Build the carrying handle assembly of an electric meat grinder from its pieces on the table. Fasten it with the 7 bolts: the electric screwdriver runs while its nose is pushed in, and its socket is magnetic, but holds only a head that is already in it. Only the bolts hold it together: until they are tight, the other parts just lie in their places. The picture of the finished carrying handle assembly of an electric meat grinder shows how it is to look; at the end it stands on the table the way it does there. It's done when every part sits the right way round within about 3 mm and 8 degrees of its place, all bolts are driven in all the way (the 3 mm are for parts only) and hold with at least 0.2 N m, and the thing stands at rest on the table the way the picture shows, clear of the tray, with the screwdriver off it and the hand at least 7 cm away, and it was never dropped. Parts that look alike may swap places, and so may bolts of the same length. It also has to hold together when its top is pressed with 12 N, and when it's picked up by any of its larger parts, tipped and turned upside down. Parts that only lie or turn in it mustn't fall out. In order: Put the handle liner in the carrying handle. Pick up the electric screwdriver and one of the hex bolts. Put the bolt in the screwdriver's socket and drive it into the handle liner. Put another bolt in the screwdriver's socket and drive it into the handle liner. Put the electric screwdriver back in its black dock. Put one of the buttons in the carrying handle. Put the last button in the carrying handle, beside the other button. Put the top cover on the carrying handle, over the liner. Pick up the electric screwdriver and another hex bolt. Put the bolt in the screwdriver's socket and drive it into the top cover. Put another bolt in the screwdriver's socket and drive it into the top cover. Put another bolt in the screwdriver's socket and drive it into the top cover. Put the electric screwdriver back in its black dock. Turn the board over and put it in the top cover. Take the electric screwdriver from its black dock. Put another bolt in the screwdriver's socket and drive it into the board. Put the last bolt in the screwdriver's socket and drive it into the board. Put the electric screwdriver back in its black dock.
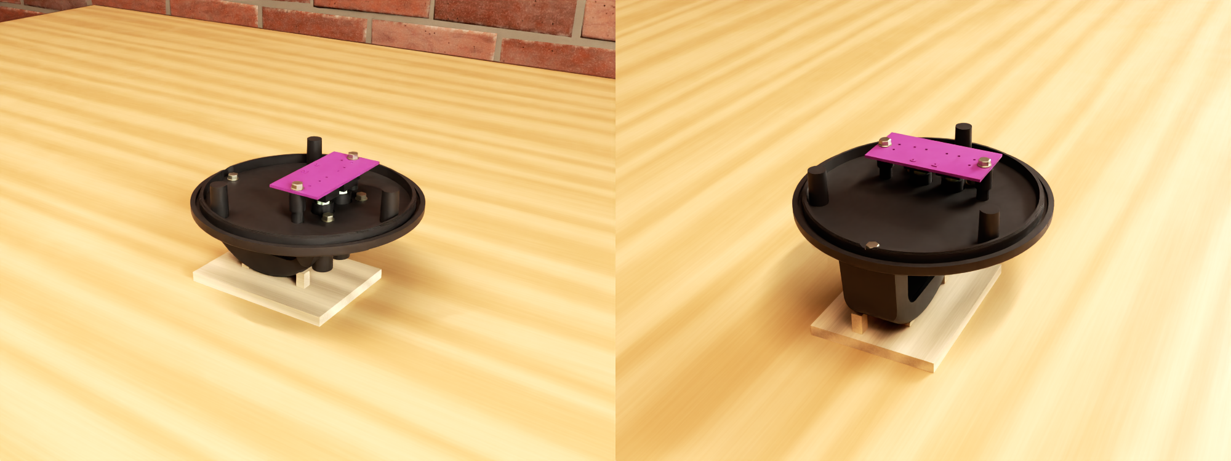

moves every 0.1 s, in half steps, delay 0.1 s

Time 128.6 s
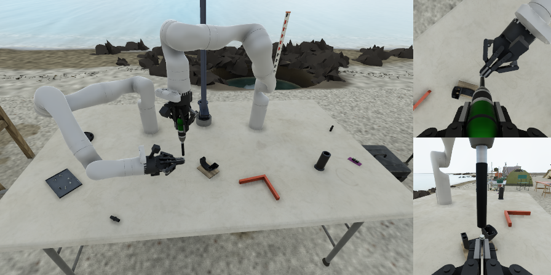C539 R477654401593513535536497407003e356593418 L479612405498600502415497552031e546543444

hold
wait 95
L500502500
L500506500
L502512500
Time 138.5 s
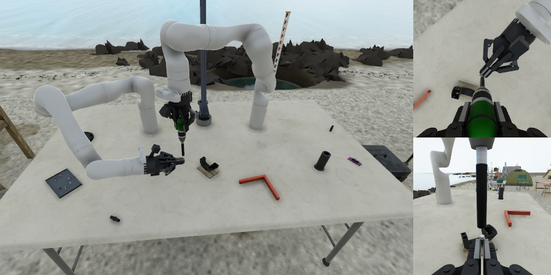C539 R477654400593513535536496407003e356593418 L479613405498600502415497552031e546543444

L502516500
L502514500
L500510500
L500510500
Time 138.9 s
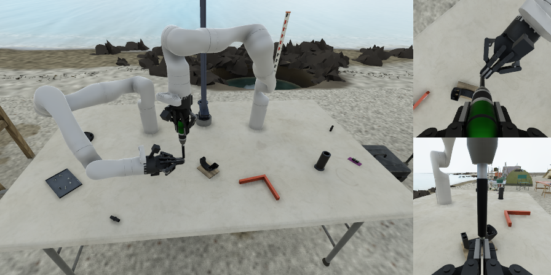C539 R477654400593513535536496407003e356593418 L479616405498600502415497552031e548543443

L500512500
L500514500
L500512500
R502494500 L500512500
